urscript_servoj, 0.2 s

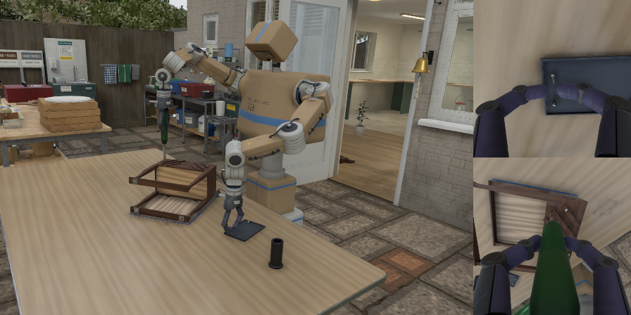R joints 122 10 -126 72 -71 38 -77, 474 -206 320, 0 -1 -100, -70 -71 0, 23, tips 0 -19 145, 0 20 146. L joints 63 27 -82 65 -75 -20 144, 420 270 23, 0 0 -100, -94 -35 0, 10, tips 0 14 130, 0 -13 131. Torso joints 555. Base. Camera 1124 1257 654, -56 -78 -28, -82 57 4
servoj([2.1303, 0.1804, -2.2067, 1.2600, -1.2429, 0.6577, -1.3432]) # right
rq_move(209) # right
set_thumb([0.000, -0.019, 0.145]) # right
set_index([0.000, 0.020, 0.146]) # right
servoj([1.1043, 0.4712, -1.4346, 1.1371, -1.3008, -0.3425, 2.5131]) # left
rq_move(234) # left
set_thumb([0.000, 0.014, 0.130]) # left
set_index([0.000, -0.013, 0.131]) # left
set_torso([0.555])
set_base([0.000, 0.000, 0.0000])

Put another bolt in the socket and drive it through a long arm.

servoj([2.1325, 0.1767, -2.2201, 1.2397, -1.2441, 0.6709, -1.3631]) # right
rq_move(239) # right
set_thumb([0.000, 0.008, 0.132]) # right
set_index([0.000, -0.021, 0.122]) # right
set_base([0.000, 0.000, -0.0003])
